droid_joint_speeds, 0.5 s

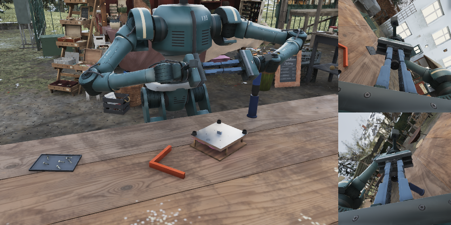R joints 40 46 -47 115 -47 40 -22, 395 -12 291, -1 100 0, 71 0 -70, 15. L joints 75 56 -91 116 2 30 -63, 394 14 291, 1 -100 0, -71 0 71, 17. Torso joints 375. Base. Camera 1269 -522 557, -86 31 -41, 34 94 0

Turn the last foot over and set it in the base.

[0.01, 0.02, 0.00, 0.00, 0.00, 0.01, 0.01, 0.91, 0.00, 0.02, 0.00, 0.00, 0.00, 0.02, 0.00, 0.73, 0.000, 0.000, 0.000, 0.000]
